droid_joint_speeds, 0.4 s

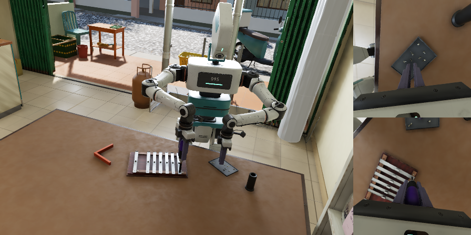R joints 88 28 -89 74 -92 89 -69, 558 -169 889, 1 0 -100, 91 41 1, 30. L joints 76 23 -92 95 -104 84 162, 442 65 791, 0 0 -100, 100 0 0, 10. Torso joints 334. Base. Camera 1704 -251 1703, -89 3 -46, -2 100 9

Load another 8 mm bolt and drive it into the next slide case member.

[0.01, 0.27, -0.02, 0.59, -0.23, -0.19, 0.34, 0.84, 0.00, 0.00, 0.00, 0.00, 0.00, 0.00, 0.00, 0.92, 0.000, 0.000, 0.000, 0.000]
